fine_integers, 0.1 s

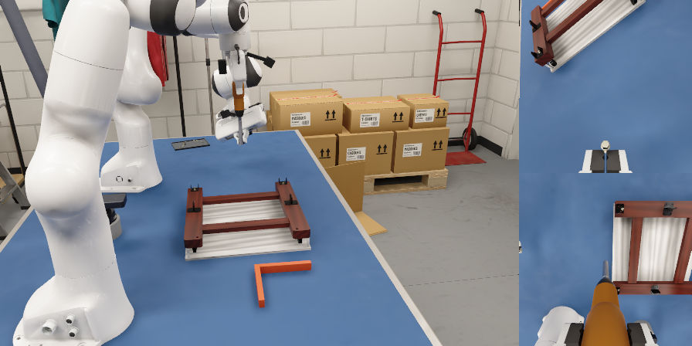R 401 168 347, 3 0 -100, 0 -100 0, 35. L 419 410 108, -1 -75 -66, -82 38 -42, 2. Camera 319 -1138 618, 9 92 -38, 99 -11 -3
40120,16806,34747,31377,3,403,3524,41948,40975,10804,11821,-22668,10170,169

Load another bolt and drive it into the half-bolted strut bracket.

40129,16801,34859,31380,3,410,0,41542,37125,11419,12509,-21073,10628,0
